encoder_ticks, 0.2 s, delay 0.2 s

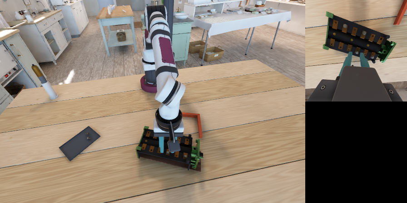R joints 5 54 62 -21 75 166, 526 -44 103, 1 0 -100, 20 98 0, 24. Camera 762 -117 539, -74 10 -66, 17 98 -4
2103,2665,2748,1807,2903,3934,24

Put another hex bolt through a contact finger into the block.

2190,2608,2797,1798,2918,3662,24
